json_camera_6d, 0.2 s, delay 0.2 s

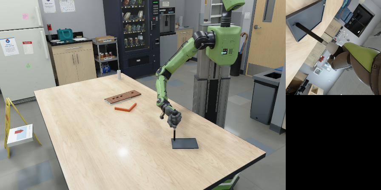R 156 163 1193, -36 41 -84, 93 13 -34, 0, tips 35 64 103, 20 38 67, 5 37 66, -10 35 60. Base. Camera 778, -4 -92 -40
{"arm": {"position": [0.156, 0.163, 1.193], "rotation": [0.029, 0.901, 0.432, 0.932, 0.131, -0.338], "gripper": 0.000, "thumb": [0.035, 0.064, 0.103], "index": [0.020, 0.038, 0.067], "middle": [0.005, 0.037, 0.066], "ring": [-0.010, 0.035, 0.060]}, "base": [0.000, 0.000, 0.000]}

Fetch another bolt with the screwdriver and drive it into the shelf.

{"arm": {"position": [0.153, 0.171, 1.175], "rotation": [0.032, 0.902, 0.431, 0.902, 0.160, -0.401], "gripper": 0.000, "thumb": [0.035, 0.065, 0.101], "index": [0.020, 0.045, 0.058], "middle": [0.005, 0.047, 0.060], "ring": [-0.010, 0.045, 0.053]}, "base": [0.000, 0.000, 0.000]}
